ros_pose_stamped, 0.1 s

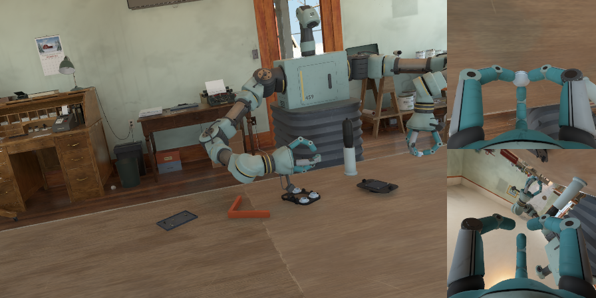R 499 -178 901, 0 100 0, -100 0 0, 23, tips 0 -20 133, 16 9 132, -17 9 132. L 449 203 816, -1 -15 -99, 50 -86 13, 25, tips 0 20 131, 17 -10 131, -18 -11 131. Base. Camera 1575 -577 1247, -97 9 -24, 13 98 -15
right_pose: {position: {x: 0.4989, y: -0.1780, z: 0.9005}, orientation: {x: -0.500, y: 0.500, z: 0.501, w: 0.499}}
right_gripper: {position: 0.0225}
right_thumb: {thumb_x: 0.0000, thumb_y: -0.0199, thumb_z: 0.1327}
right_index: {index_x: 0.0162, index_y: 0.0092, index_z: 0.1322}
right_middle: {middle_x: -0.0168, middle_y: 0.0095, middle_z: 0.1323}
left_pose: {position: {x: 0.4487, y: 0.2025, z: 0.8156}, orientation: {x: 0.963, y: 0.258, z: -0.022, w: 0.072}}
left_gripper: {position: 0.0249}
left_thumb: {thumb_x: 0.0000, thumb_y: 0.0203, thumb_z: 0.1313}
left_index: {index_x: 0.0174, index_y: -0.0102, index_z: 0.1309}
left_middle: {middle_x: -0.0179, middle_y: -0.0105, middle_z: 0.1311}
base: {forward: 0.0000, left: 0.0000, turn_left: 0.000}

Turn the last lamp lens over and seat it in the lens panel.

right_pose: {position: {x: 0.4986, y: -0.1684, z: 0.9009}, orientation: {x: -0.500, y: 0.501, z: 0.500, w: 0.499}}
right_gripper: {position: 0.0228}
right_thumb: {thumb_x: 0.0000, thumb_y: -0.0198, thumb_z: 0.1327}
right_index: {index_x: 0.0165, index_y: 0.0093, index_z: 0.1323}
right_middle: {middle_x: -0.0173, middle_y: 0.0097, middle_z: 0.1324}
left_pose: {position: {x: 0.4793, y: 0.1478, z: 0.8429}, orientation: {x: 0.945, y: 0.252, z: -0.054, w: 0.202}}
left_gripper: {position: 0.0097}
left_thumb: {thumb_x: 0.0000, thumb_y: 0.0187, thumb_z: 0.1306}
left_index: {index_x: 0.0158, index_y: -0.0092, index_z: 0.1299}
left_middle: {middle_x: -0.0158, middle_y: -0.0092, middle_z: 0.1297}
base: {forward: 0.0001, left: -0.0001, turn_left: 0.000}
